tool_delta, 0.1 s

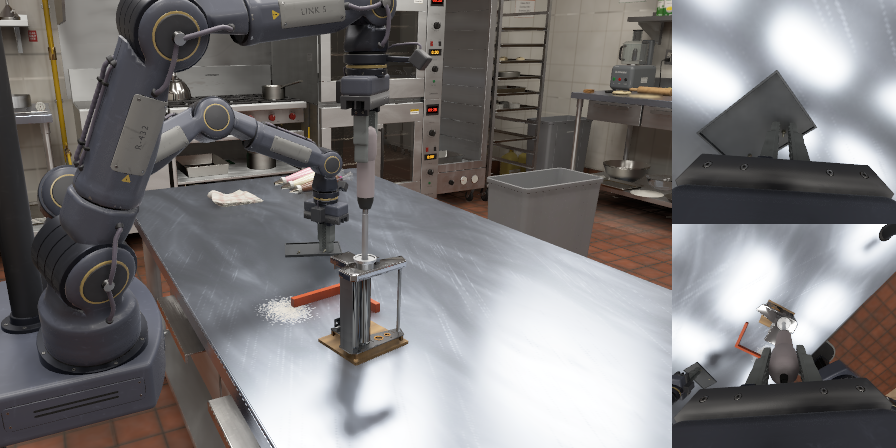R 47 170 936, 0 100 0, -34 0 -94, 35. L -27 512 1455, 0 100 0, 82 0 -58, 12. Base. Camera 529, 0 30 96, 100 0 0

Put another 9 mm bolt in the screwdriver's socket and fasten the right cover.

R500500504500500500490 L500500503500500500488 B500500500
